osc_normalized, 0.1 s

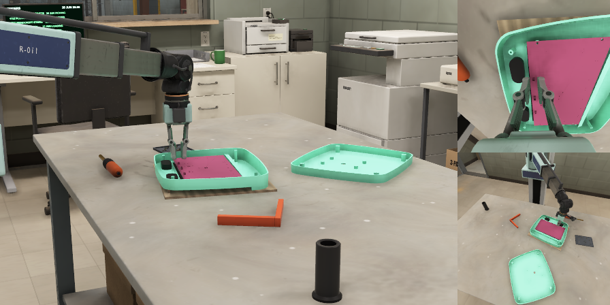R 636 391 60, 0 0 -100, 97 -22 0, 14. Base. Camera 56 -1239 473, 40 89 -23, 91 -41 -1

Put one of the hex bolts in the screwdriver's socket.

[0.000, 0.001, -0.004, 0.000, 0.000, 0.000, 0.71, 0.000, 0.000, 0.000]
